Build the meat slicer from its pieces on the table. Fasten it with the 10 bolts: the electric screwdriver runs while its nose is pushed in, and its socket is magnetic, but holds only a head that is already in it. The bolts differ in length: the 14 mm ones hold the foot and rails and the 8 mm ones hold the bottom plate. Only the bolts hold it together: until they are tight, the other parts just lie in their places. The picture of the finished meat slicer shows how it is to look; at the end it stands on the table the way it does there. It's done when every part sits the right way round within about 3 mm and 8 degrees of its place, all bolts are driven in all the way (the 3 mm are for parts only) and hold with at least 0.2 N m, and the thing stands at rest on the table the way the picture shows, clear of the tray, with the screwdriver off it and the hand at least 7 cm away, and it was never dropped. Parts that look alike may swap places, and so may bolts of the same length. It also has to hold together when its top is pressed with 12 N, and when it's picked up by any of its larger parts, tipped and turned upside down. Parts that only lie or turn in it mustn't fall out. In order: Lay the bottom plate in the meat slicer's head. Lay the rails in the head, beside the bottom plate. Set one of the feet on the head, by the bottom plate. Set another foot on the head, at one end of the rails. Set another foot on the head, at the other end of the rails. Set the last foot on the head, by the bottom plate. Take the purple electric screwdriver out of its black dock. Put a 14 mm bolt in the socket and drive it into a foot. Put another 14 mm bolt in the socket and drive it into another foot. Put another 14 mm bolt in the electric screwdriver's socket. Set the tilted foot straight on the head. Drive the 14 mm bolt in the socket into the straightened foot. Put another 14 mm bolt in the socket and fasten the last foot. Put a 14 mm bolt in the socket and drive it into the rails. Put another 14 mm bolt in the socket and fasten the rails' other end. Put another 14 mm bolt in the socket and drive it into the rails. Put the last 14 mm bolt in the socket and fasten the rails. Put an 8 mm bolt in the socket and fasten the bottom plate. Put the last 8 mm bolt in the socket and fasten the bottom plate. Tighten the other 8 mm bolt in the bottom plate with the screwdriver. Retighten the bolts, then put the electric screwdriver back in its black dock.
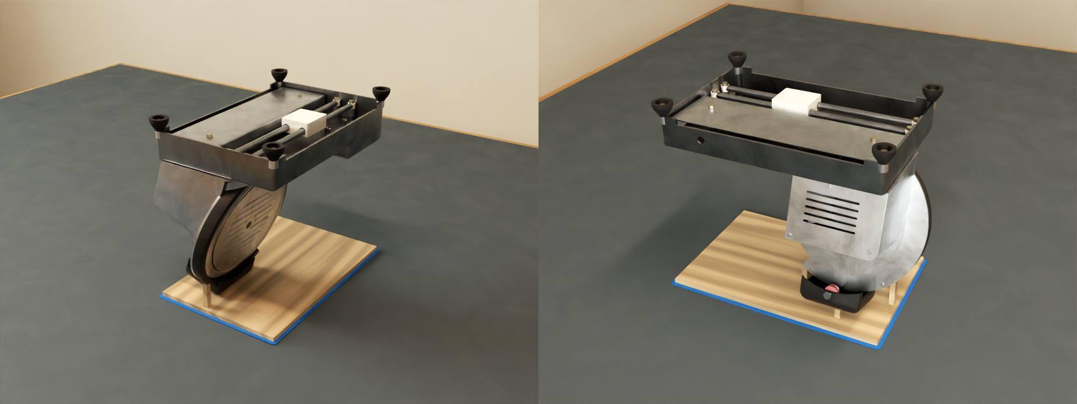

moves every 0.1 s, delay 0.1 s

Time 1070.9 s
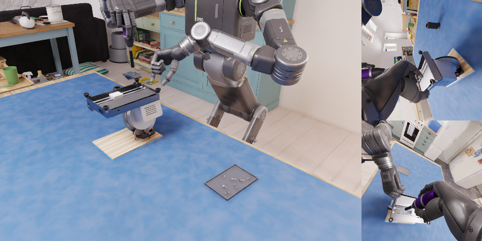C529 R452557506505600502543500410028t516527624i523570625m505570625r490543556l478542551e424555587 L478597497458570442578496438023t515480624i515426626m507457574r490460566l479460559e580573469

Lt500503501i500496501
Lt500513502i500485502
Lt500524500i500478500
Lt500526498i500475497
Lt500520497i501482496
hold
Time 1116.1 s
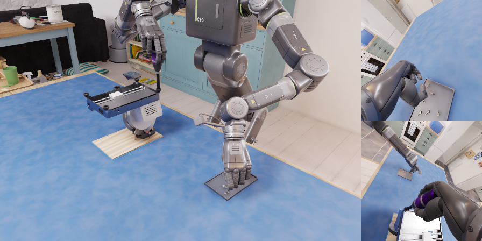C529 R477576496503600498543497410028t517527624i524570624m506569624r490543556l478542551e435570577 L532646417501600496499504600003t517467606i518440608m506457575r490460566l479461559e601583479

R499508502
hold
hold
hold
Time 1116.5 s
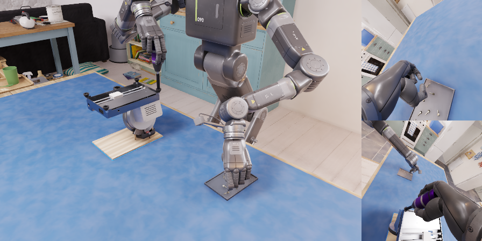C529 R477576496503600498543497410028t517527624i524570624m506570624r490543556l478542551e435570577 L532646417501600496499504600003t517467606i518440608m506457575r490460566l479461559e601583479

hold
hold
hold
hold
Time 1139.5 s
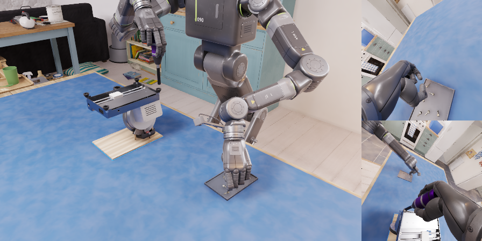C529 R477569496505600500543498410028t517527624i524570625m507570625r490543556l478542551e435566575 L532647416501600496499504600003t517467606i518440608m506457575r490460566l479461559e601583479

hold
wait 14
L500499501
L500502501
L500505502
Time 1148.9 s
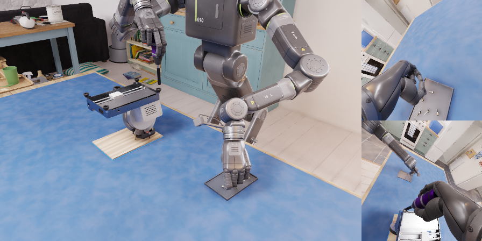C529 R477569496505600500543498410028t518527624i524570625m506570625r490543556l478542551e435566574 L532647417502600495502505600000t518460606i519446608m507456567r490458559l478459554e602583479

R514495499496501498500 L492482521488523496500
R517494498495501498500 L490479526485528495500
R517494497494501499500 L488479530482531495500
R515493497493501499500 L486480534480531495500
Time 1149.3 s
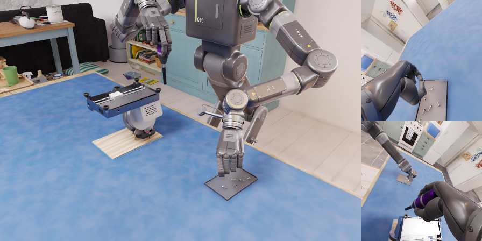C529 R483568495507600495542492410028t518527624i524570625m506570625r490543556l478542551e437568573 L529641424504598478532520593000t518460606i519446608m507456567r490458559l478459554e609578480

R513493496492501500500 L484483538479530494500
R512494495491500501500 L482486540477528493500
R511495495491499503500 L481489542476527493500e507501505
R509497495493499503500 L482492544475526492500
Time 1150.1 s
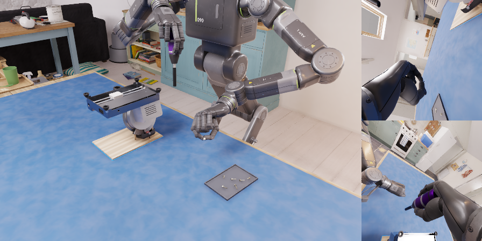C529 R492567489503597478543479412028t518527624i524570625m506570625r490543556l478542551e440570571 L515631454486566426588542521000t518460606i519446607m507456567r490458559l478459554e617579485

R517510497507500501500t501532487 L487491551472521486500
R519511497509500500500 L488490550473521485500e496506502
R519514498511501499500e511492486 L490490547475519486500
R517515498510501499500e507487489 L491490542478517487500
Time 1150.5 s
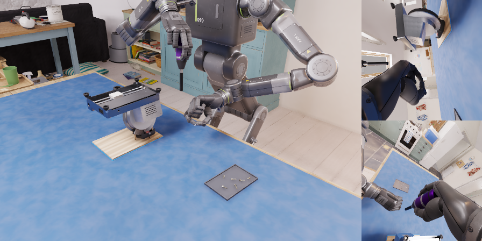C529 R499571488501599486544487411028t517527624i524570625m506570625r490543556l478542551e445569566 L510627473473539412595525481000t518460606i519446607m507456567r490458559l478459554e616584488

R513518499508501499500e501487493 L493492533482514489500
R509520501506500499500e497490498 L495494523487510492500
R504520502 L497496514493506496500
R501518501501500500500t502532488e498503503
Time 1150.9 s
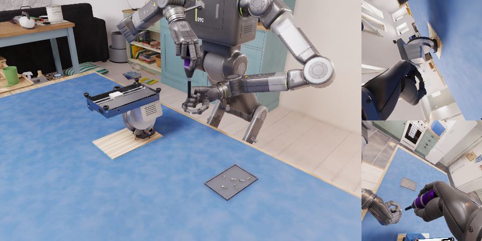C529 R505579487502600499543498410028t517527624i524570625m506570625r490543556l478542551e446565563 L506623486460521411591502459000t518460606i519446607m507456567r490458559l478459554e614585488

R500515501
R499511501
R499505501
R500501501
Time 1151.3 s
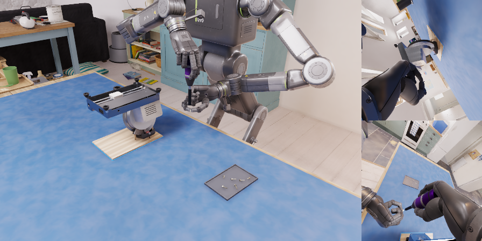C529 R505586487502600500543499410028t517527625i524570625m506570625r490543556l478542551e445566564 L506623488458520411590500457000t518460606i519446607m507456567r490458559l478459554e614585488

hold
R500498501
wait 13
Rt503532487
hold
hold
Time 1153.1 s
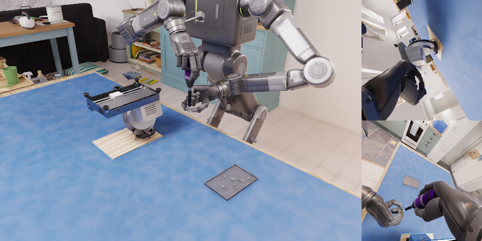C529 R505587487502600500543499410028t517527625i524570625m506570625r490543556l478542551e445567564 L506623488458520411590501457000t518460606i519446607m507456567r490458559l478459554e614585488

hold
hold
hold
hold
hold
Rt502532488
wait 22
R500498502500502500500
R500499503500507500500
R500501504499513499500
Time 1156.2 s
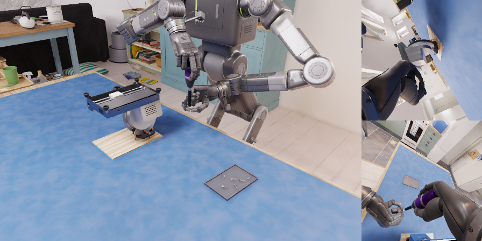C529 R505587487502600500542499409028t517527625i524570625m506570625r490543556l478542551e445567564 L506623488458520411590501457000t518460606i519446607m507456567r490458559l478459554e614585488

R501503505499516499500
R501503505500516500500
R501503503500516500500
R500502502500516500500
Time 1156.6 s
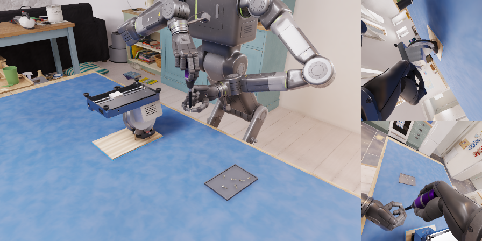C529 R505588489503600499524498403028t517527625i524570625m506570625r490543556l478542551e446569565 L506623488458520411590501457000t518460606i519446607m507456567r490458559l478459554e614585488

R500501502500516500500
R500500502500514500500
R500500502500509500500
R499500502
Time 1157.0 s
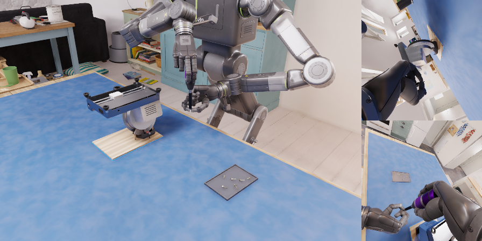C529 R505590489503600498503498400028t517527625i524570625m506570625r490543556l478542551e448570564 L506623488458520411590501457000t518460606i519446607m507456567r490458559l478459554e614585488

R498500501
R498499500
R500498499
R501498499
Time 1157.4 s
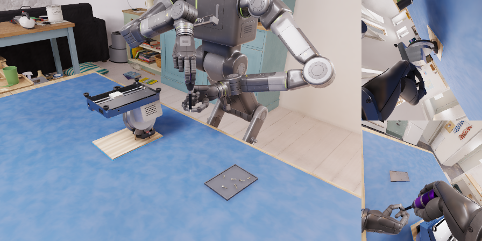C529 R505590489503600498500498400028t517527625i524570625m506570625r490543556l478542551e448571564 L506623488458520411590501457000t518460606i519446608m507456567r490458559l478459554e614585488

R501499500500497501500
R501499501
R501499502499503500500
R501498503499506500500
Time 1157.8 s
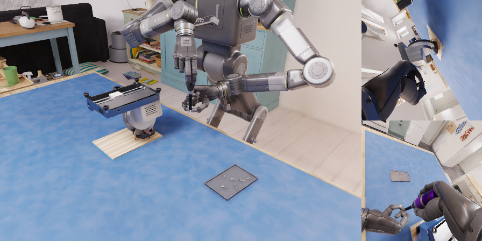C529 R506590488502600499502499400028t517527625i524570625m506570625r490543556l478542551e449570563 L506623488458520411590501457000t518459605i519447607m507456567r490458559l478459554e614585488

R500498501500499500500
hold
R498498500
hold
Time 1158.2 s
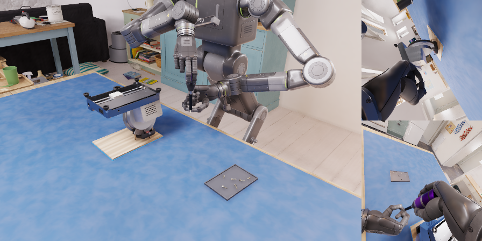C529 R506591488502600498501498400028t517527625i524570625m506570625r490543556l478542551e449570563 L506623488458520411590501457000t518459605i519447607m507456567r490458559l478459554e614585488

hold
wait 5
L500500501
L500501501
L500503501
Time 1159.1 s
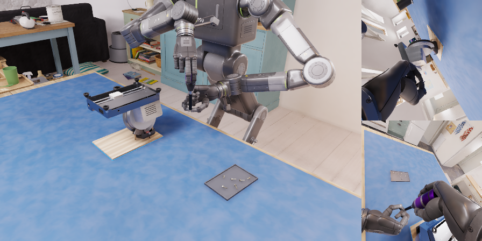C529 R506590488502600499501499400028t517527625i524570625m506570625r490543556l478542551e449570563 L506623488458520411590501457000t518459605i519447607m507456567r490458559l478459554e614585488

L499504501
L499505501
L500505502
L501505502
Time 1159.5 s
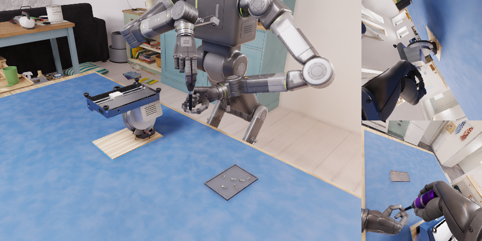C529 R506590488502600499502499400028t517527625i524570625m506570625r490543556l478542551e449570563 L506625488458520411590501457000t518459605i519447607m507456567r490458559l478459554e614586488

L501505503
L501504505
L502503505
hold
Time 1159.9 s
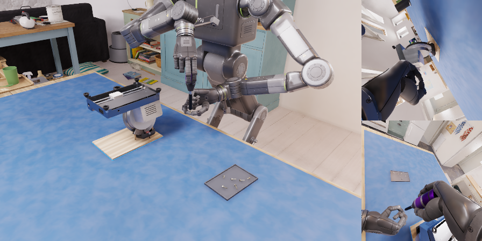C529 R506590488502600499502499400028t517527625i524570625m506570625r490543556l478542551e449570563 L506627489458520411590501457000t518459605i519447607m507456567r490458559l478459554e614587489

L500500502
hold
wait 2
L500499501
hold
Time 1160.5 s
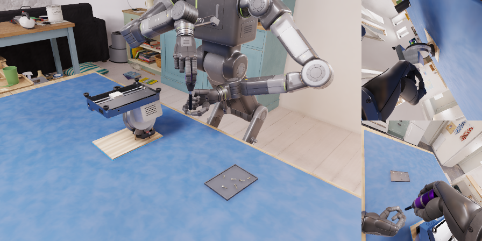C529 R506590488502600499502499400028t517527625i524570625m506570625r490543556l478542551e449570563 L507628489458520411590501457000t518459605i519447607m507456567r490458559l478459554e614587490

hold
hold
hold
hold
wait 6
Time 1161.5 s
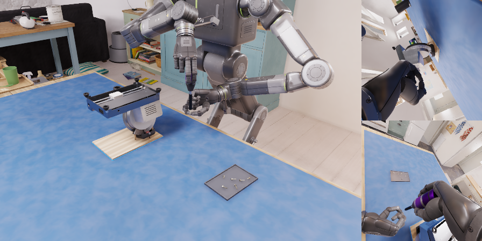C529 R506590488502600499502499400028t517527625i524570625m506570625r490543556l478542551e449570563 L507628489458520411590501457000t518459605i519447607m507456567r490458559l478459554e614587490

hold
hold
hold
hold
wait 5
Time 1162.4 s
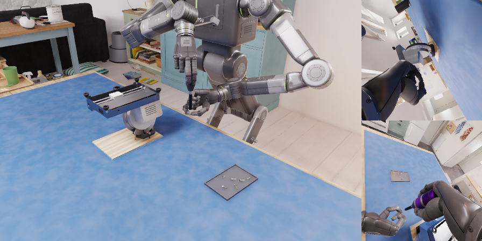C529 R506590488502600499502499400028t517527625i524570625m506570625r490543556l478542551e449570563 L507628489458520411590501457000t518459605i519447607m507456567r490458559l478459554e614587490

hold
hold
hold
hold
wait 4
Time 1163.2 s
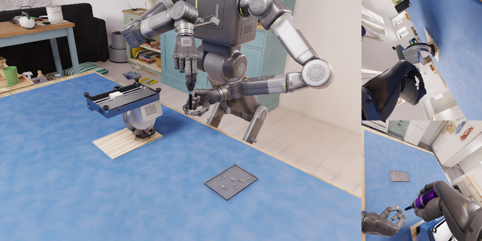C529 R506590488502600499502499400028t517527625i524570625m506570625r490543556l478542551e449570563 L507628489458520411590501457000t518459605i519447607m507456567r490458559l478459554e614587490

Rt501532487
Rt501532488
hold
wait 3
Rt502532488
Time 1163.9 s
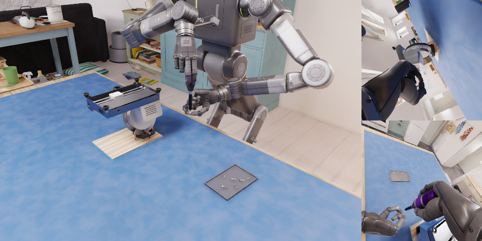C529 R506590488502600499502499400028t517527625i524570625m506570625r490543556l478542551e449570563 L507628489458520411590501457000t518459605i519447607m507456567r490458559l478459554e614587490

hold
hold
hold
hold
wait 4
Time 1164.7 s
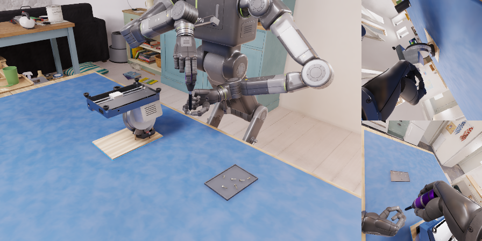C529 R506590488502600499502499400028t517527625i524570625m506570625r490543556l478542551e449570563 L507628489458520411590501457000t518459605i519447607m507456567r490458559l478459554e614587490

Lt500499500
R499495501t503532488e498495499 L501499501500500499500t500501500i500499500m500500502r500500502l500501501
R496492501499500499500e494490500 L503499501501500498500t500505501i499495501m500501504r500501505l501501504
R488487499496501498500e486486505 L505501495504499494500t500507502i499493501m500502505r500500504l500500503
R480484497493501497500 L507504487506497489500t500506501r500499503l500500503
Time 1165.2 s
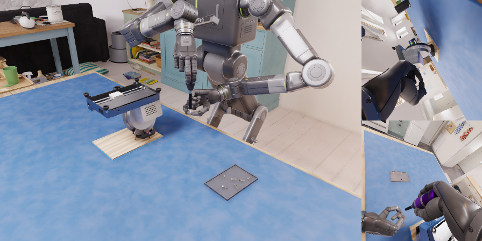C529 R505589488502600498502498400028t517527625i524570625m506570625r490543556l478542551e448569563 L508628489458521412590500457000t518461605i519445607m507457569r490459561l478460555e614587489

R469481493489501495500 L509506476510496482500m500500502r500500502
R461481491487500493500 L511508467513495477500m500499502
R457483489486500493500 L511506463516495476500r500502502l501501502e494464474
R458485488487500494500 L512505462518495476500
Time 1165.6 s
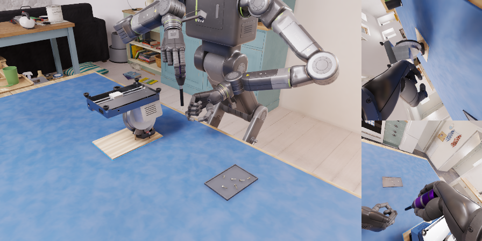C529 R495583485509599485500485401028t517527625i524570625m506570625r490543556l478542551e440568570 L512631480469540413591485461002t518466606i518440608m507458573r490459565l478460558e615579484

R461486487489500496500 L513503462519495477500m500499501l500501501
R463487486491500497500e489497513 L515501464520496478500
R466487485494500498500 L516500467520498480500
R466486485497500500500 L517499468521500483500
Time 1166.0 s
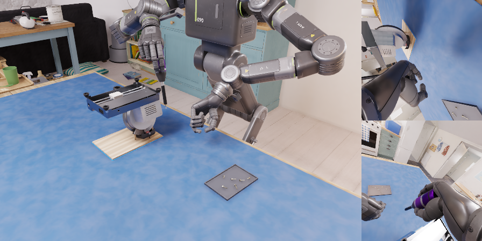C529 R479578479515594470499470405028t517527625i524570625m506570625r490543556l478542551e434570579 L518634465491566425585466460003t518467606i518440608m507457574r490460566l479461559e612566475

R467485485500500501500 L517498469522502485500
R466485485502501503500 L518498469523504488500
R464484484506502503500 L519500469525507491500e495499497
R462483483508503504500 L520502468525509495500
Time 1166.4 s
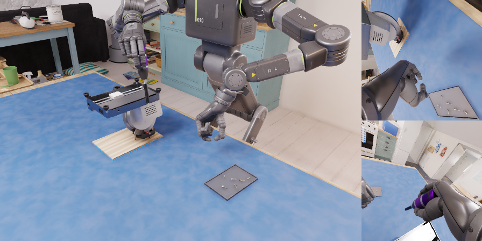C529 R465573472514594470499469405028t517527625i524570625m506570625r490543556l478542551e432564578 L525634453506585447576462448003t518467606i518440608m507456574r490460566l478461559e610557472

R462482482511503504500 L521506470526512498500
R462482483512504505500 L521507470525514501500
R464483486512504505500 L519510473523515503500
R468489489511504504500 L516513476518514504500
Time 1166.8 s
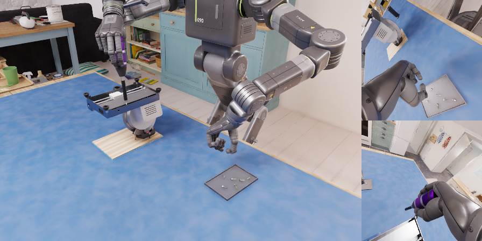C529 R450568464508598483496483401028t517527625i524570625m506570625r490543556l478542551e435551569 L534637440505598479565481426003t518467606i518440608m507456574r490460566l478461559e605561470

R474494492509503503500 L513515481514512503500
R481500495507502503500 L509516487510508502500
R489503498504502502500 L506514493506505501500
R495505500 L503511498
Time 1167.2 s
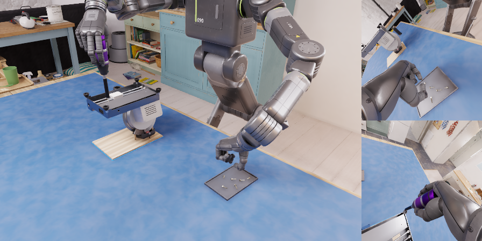C529 R439566460503600496493497400028t517527625i524570625m506570625r490543556l478542551e442541561 L539643433497600501552502415003t518467606i518440608m507456574r490460566l478461559e589568468

R499503501 L501506500
hold
hold
hold
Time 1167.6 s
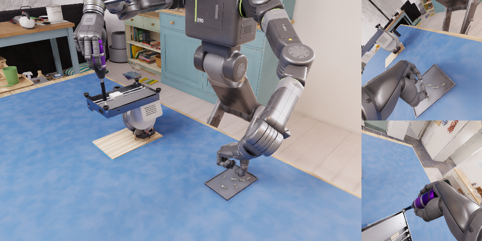C529 R438568460502600498492498400028t517527625i524570625m506570625r490543556l478542551e443542560 L539647432497600503551504414003t518467606i518440608m507456574r490460566l478461559e584571468

hold
hold
hold
hold
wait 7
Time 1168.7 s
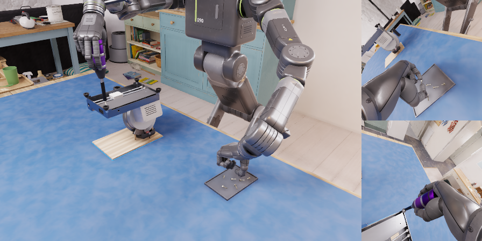C529 R438568460502600498491498400028t517527625i524570625m506570625r490543556l478542551e443542560 L539647432498600502551503414003t518467606i518440608m507456574r490460566l478461559e584571468

hold
hold
hold
hold
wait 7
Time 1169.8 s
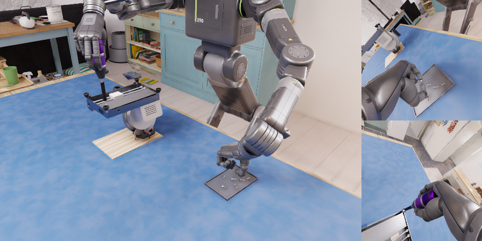C529 R438568460502600498491498400028t517527625i524570625m506570625r490543556l478542551e443542560 L539647432498600502551503414003t518467606i518440608m507456574r490460566l478461559e584571468

hold
hold
hold
hold
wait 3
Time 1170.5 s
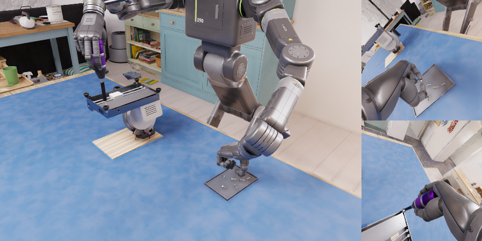C529 R438568460502600498491498400028t517527625i524570625m506570625r490543556l478542551e443542560 L539647432498600502551503414003t518467606i518440608m507456574r490460566l478461559e584571468

hold
hold
hold
hold
Rt502532487
hold
hold
Rt502532488
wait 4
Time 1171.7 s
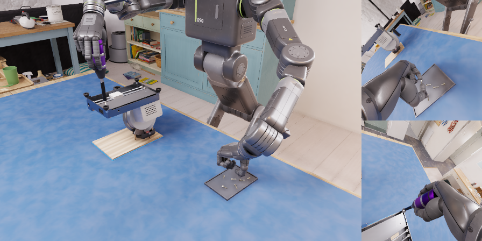C529 R438568460502600498491498400028t517527625i524570625m506570625r490543556l478542551e443542560 L539647432498600502551503414003t518467606i518440608m507456574r490460566l478461559e584571468

hold
hold
hold
hold
hold
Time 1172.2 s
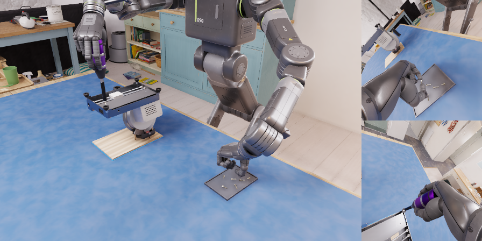C529 R438568460502600498491498400028t517527625i524570625m506570625r490543556l478542551e443542560 L539647432498600502551503414003t518467606i518440608m507456574r490460566l478461559e584571468

hold
hold
hold
hold
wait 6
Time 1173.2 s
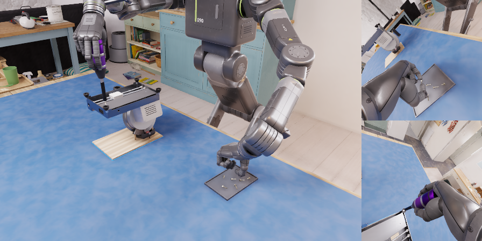C529 R438568460502600498491498400028t517527625i524570625m506570625r490543556l478542551e443542560 L539647432498600502551503414003t518467606i518440608m507456574r490460566l478461559e584571468

hold
hold
hold
hold
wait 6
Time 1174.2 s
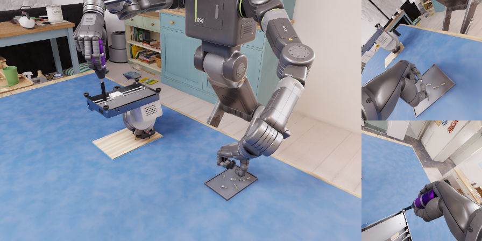C529 R438568460502600498491498400028t517527625i524570625m506570625r490543556l478542551e443542560 L539647432498600502551503414003t518467606i518440608m507456574r490460566l478461559e584571468

R500499503
R500501504500499501500
R500503504
R500502503
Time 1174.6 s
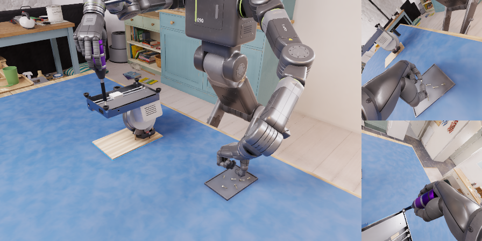C529 R438569460502600498492498400028t517527625i524570625m506570625r490543556l478542551e442542561 L540647432498600503551503414003t518467606i518440608m507456574r490460566l478461559e584571468

hold
R501499502
R501499502
hold
